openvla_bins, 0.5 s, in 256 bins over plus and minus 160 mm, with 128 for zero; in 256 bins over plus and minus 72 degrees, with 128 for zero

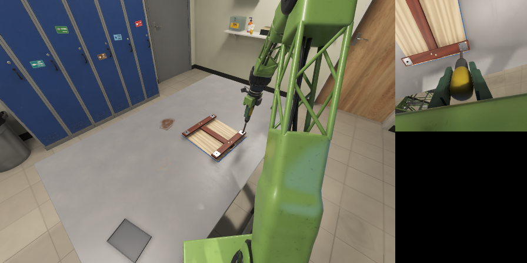R 298 -97 943, -3 72 69, 71 -47 52, 34. Base. Head -5 42. Camera 748, 0 -74 -67

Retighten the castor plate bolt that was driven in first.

128 129 129 128 128 128 55 128 128 128 128 128
